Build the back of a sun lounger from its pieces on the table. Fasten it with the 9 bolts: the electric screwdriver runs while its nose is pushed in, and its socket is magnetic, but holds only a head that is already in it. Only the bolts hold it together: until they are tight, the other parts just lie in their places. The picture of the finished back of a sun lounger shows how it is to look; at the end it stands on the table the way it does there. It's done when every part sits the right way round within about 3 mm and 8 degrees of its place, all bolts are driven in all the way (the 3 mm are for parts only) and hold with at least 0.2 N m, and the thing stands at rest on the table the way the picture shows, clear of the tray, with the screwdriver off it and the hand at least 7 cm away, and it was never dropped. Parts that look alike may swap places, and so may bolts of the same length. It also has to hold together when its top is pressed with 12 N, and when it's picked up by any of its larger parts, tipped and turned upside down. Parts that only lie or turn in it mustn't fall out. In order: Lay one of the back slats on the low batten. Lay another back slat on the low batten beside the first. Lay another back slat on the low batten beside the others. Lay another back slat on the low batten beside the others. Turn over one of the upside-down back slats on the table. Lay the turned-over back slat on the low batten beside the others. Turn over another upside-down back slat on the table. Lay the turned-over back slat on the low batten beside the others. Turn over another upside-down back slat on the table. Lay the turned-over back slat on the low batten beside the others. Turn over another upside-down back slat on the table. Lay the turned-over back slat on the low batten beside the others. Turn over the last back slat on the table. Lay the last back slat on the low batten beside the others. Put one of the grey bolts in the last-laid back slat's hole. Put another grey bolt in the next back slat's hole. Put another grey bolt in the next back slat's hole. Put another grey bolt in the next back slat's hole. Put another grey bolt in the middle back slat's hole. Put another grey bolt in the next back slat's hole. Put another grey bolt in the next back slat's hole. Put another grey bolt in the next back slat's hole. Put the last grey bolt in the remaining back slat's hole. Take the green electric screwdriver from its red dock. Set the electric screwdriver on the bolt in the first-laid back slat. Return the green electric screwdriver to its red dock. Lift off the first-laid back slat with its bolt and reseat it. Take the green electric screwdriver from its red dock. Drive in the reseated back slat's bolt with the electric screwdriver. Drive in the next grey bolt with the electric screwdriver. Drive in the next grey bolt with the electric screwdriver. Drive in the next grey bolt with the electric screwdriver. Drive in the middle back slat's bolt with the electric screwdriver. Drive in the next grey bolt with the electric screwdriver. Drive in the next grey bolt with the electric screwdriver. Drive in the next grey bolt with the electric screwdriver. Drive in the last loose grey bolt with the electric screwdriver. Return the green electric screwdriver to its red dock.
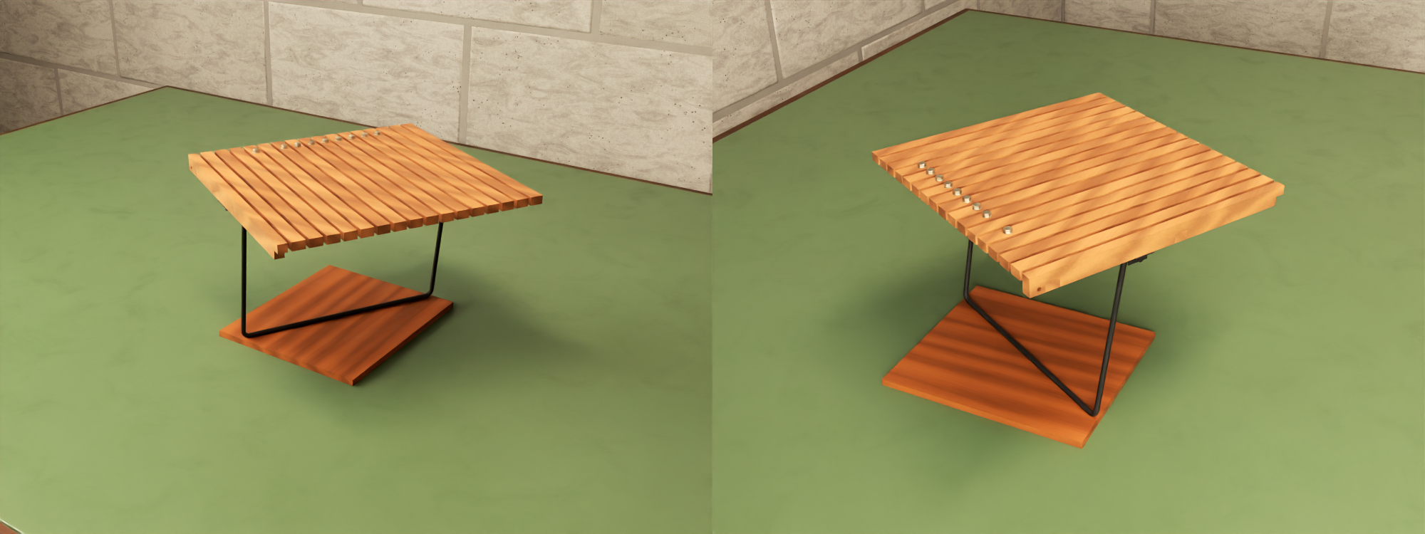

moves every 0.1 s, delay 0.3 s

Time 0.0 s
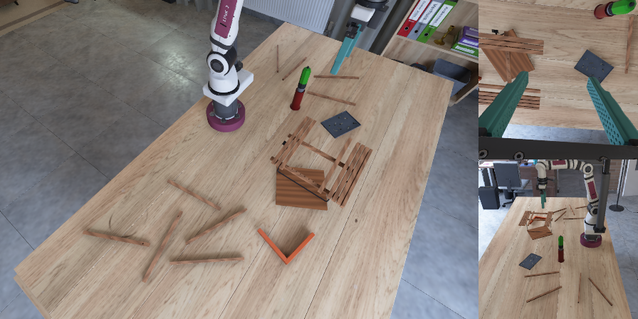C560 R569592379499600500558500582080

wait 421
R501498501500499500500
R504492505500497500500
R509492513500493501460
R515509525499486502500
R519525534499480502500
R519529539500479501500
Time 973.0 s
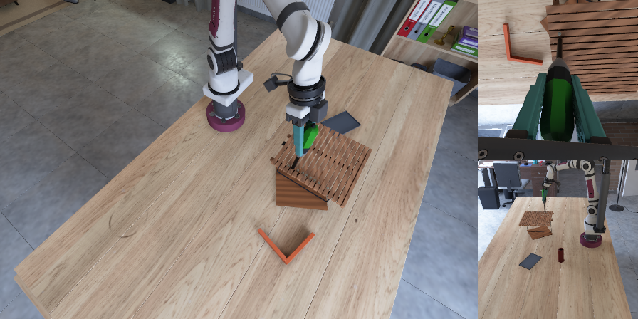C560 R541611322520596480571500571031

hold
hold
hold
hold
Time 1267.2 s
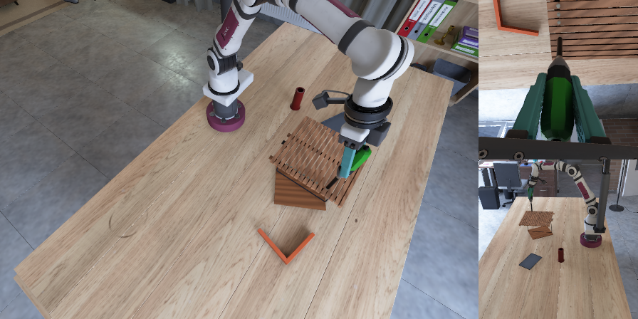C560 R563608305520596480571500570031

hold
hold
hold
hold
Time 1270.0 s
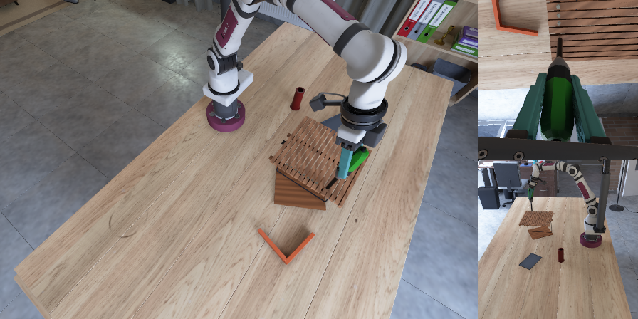C560 R562609305521596479571499570031

hold
R499505501
hold
hold
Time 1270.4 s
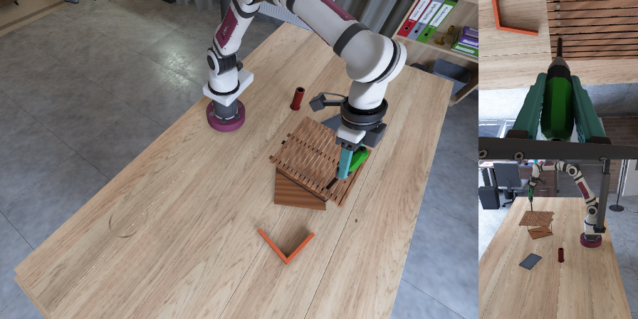C560 R562609305521595479571499570031

hold
R499506501
hold
hold
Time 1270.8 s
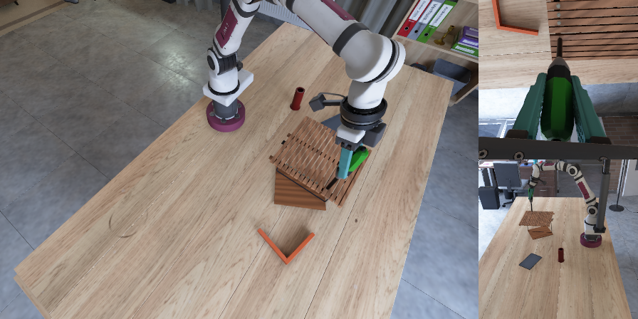C560 R562609305522595479571499570031

R498505501
hold
hold
R498506501
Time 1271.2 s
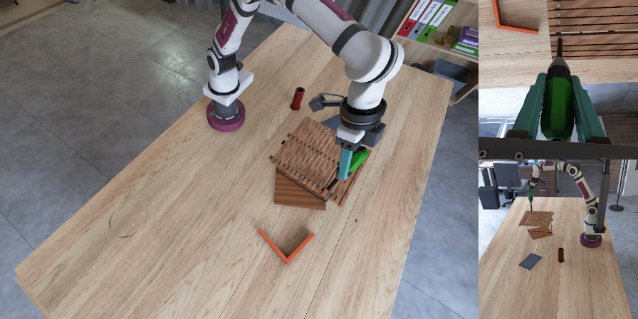C560 R562609305522595478571500570031

hold
hold
hold
hold
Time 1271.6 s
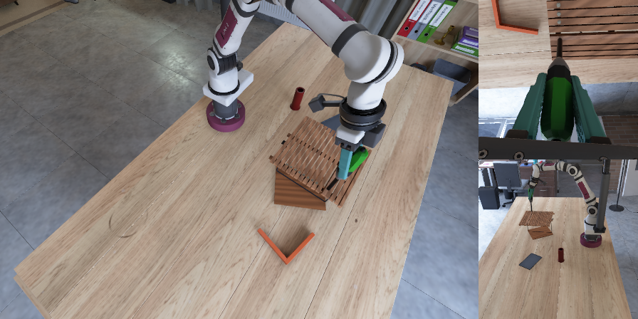C560 R562609305522595478571499570031

hold
R498507502
hold
hold
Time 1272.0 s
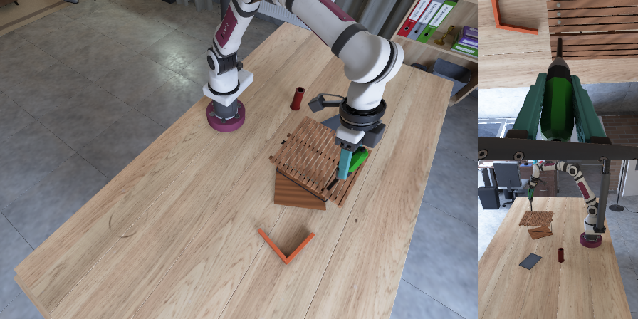C560 R562609305522595478571499570031

hold
R499508501
hold
hold
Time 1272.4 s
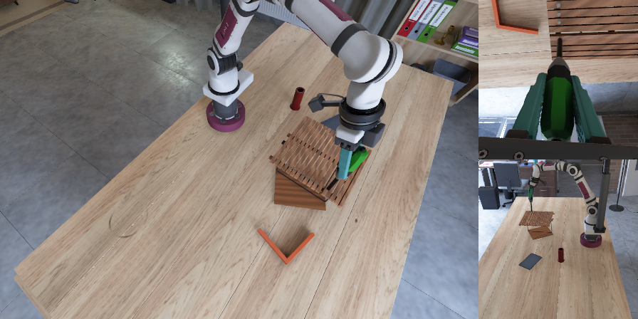C560 R562609305522595478571499570031

hold
hold
hold
R498509501
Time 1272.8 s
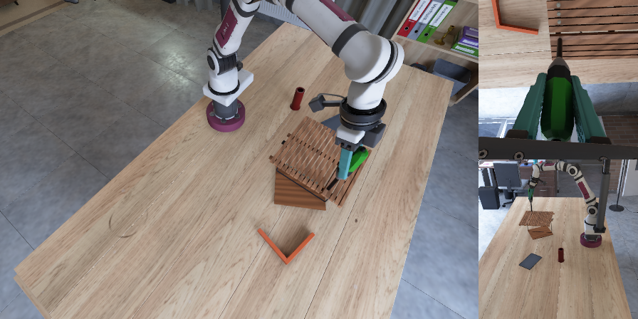C560 R562609305522595478571499570031

hold
hold
hold
hold
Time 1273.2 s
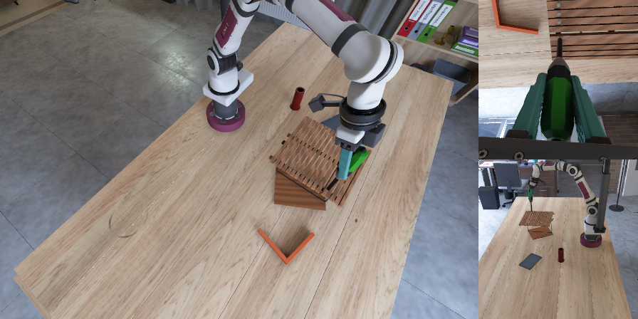C560 R562609305522595478571499570031

hold
hold
hold
hold
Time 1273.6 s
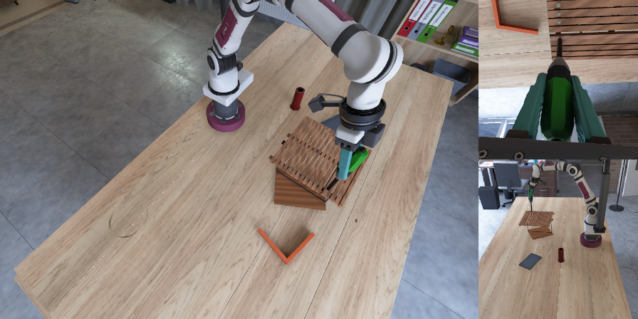C560 R562609305522595478571499570031

hold
hold
hold
hold
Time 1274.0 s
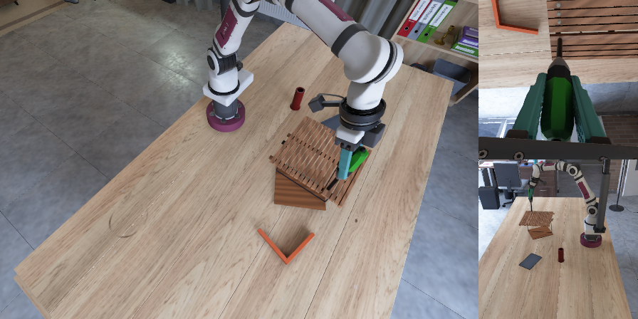C560 R562609305522595478571499570031

hold
hold
hold
hold
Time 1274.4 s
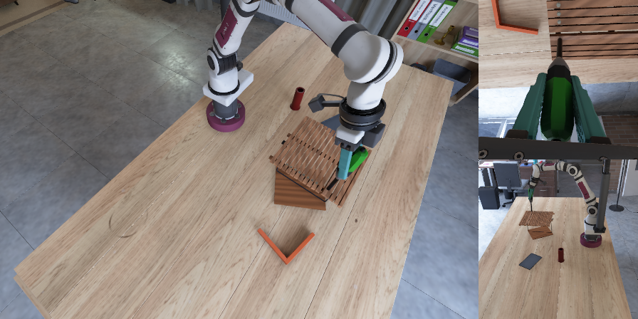C560 R562609305522595478571499570031

hold
hold
R499507501
R500503500
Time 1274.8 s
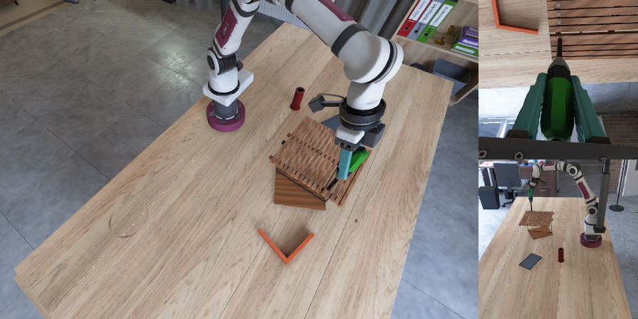C560 R562609305522595478571499570031

R501498500
R500498500
R500499501
R500498501
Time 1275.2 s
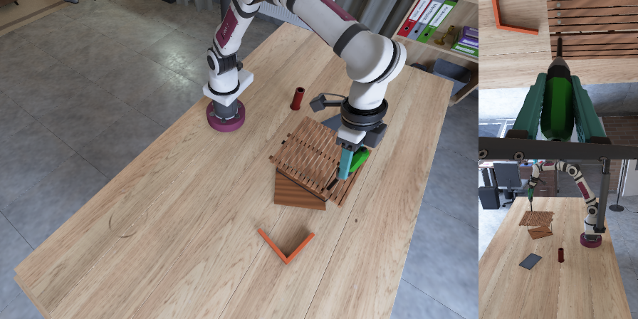C560 R563608305521595479571500570031

R500497501
R500495500
R500493500
R500491499
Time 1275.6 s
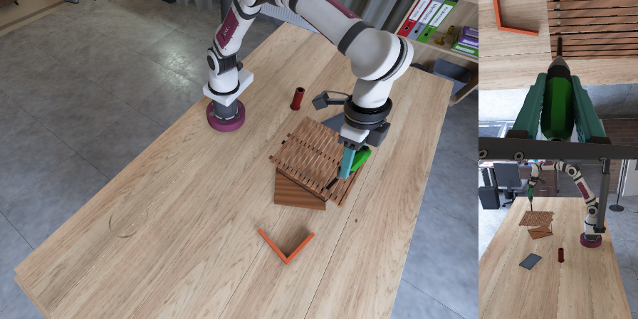C560 R563608305520596480571500570031

R500490498
hold
R500498500
hold
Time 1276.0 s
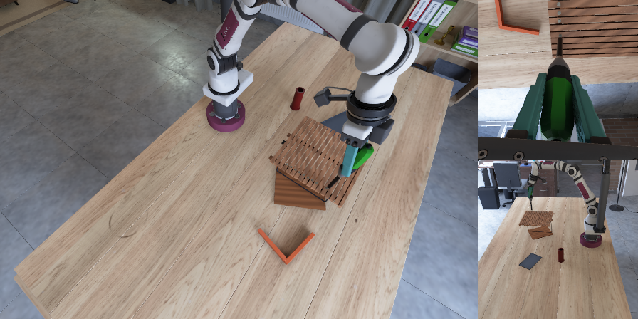C560 R563605305520596480571500570031

hold
hold
hold
hold
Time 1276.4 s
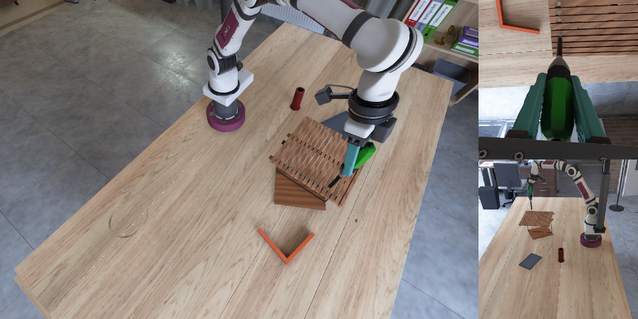C560 R563604305520596480571500570031

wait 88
R499501500
R499503501
R499504502
R499504502
R499504502
hold
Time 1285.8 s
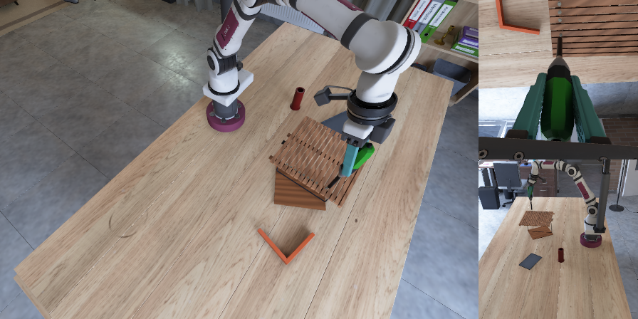C560 R562605305520596480571500570031

R500501501
hold
R500500500
hold
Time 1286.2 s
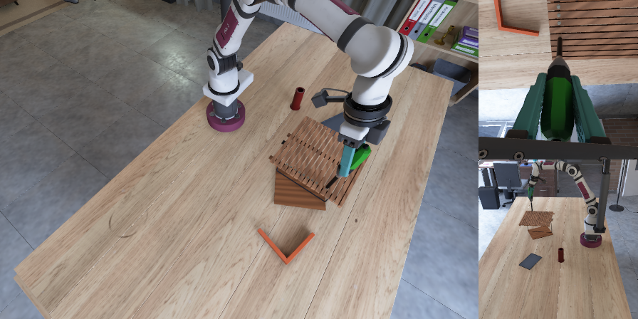C560 R562607306520596480571500570031

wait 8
R500500500
R500502500
hold
R500501501
hold
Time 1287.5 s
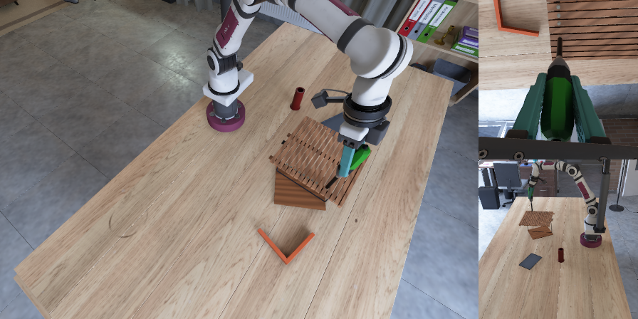C560 R562607306520596480571500570031

hold
hold
hold
hold
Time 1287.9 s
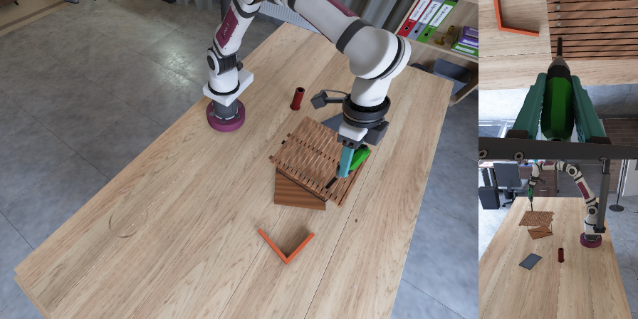C560 R562608306520596479571500570031

hold
hold
hold
hold
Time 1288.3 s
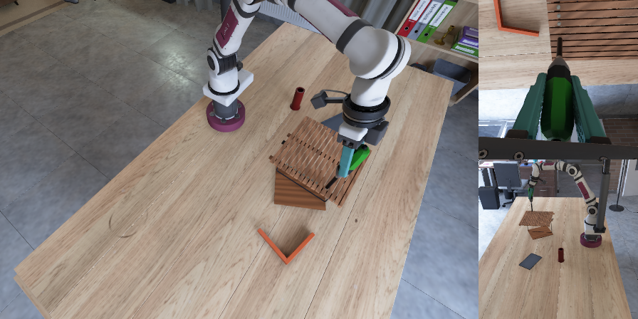C560 R562608306520596479571500570031

hold
R499501500
hold
R499500499
